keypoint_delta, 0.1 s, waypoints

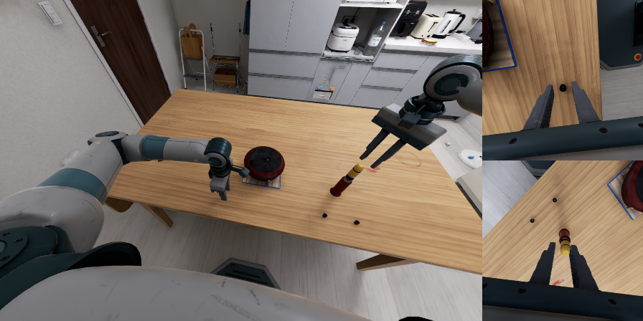R 417 404 327, -1 100 1, -47 -1 88, 28. L -67 617 319, 1 100 0, -20 0 -98, 36. Base. Camera 1433, 0 78 63, 100 0 0

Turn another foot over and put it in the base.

R501500500499501500499501500 L498501499503500500503500500 B499501500
